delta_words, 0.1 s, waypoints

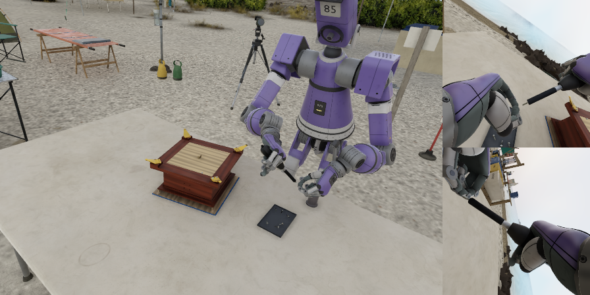R 179 529 782, -50 65 -58, 48 -34 -81, 0, tips 12 50 118, 20 32 117, 7 41 73, -10 38 71. L 315 603 827, -84 49 25, 17 -20 96, 0, tips 18 -40 106, 19 -51 107, 7 -44 68, -10 -41 61. Base. Camera 763, 4 49 87, 100 -7 0

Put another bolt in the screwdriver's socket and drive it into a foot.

R up 1 away 1 tipaway 0t517519488i502491494m500500497r500501494 L right 0t500498499i500501500m500500500r500500500 B500500500
